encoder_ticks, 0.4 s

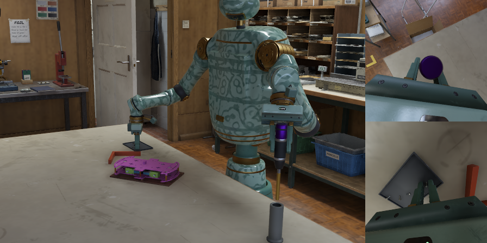R joints 9 42 -16 99 76 -108 81, 376 -375 16, 0 0 -100, 47 88 0, 13. L joints 15 43 37 102 68 -129 67, 389 659 280, 35 41 -84, 77 -64 0, 32. Torso joints 365. Base. Camera 1194 1558 626, -47 -85 -23, -88 48 1
2149,2526,1867,3173,2912,815,2964,13,2216,2543,2470,3214,2826,586,2805,32,365,0,0,2048

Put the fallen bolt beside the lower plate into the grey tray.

2150,2533,1868,3183,2924,805,2976,13,2215,2543,2470,3216,2827,584,2807,0,365,0,0,2048
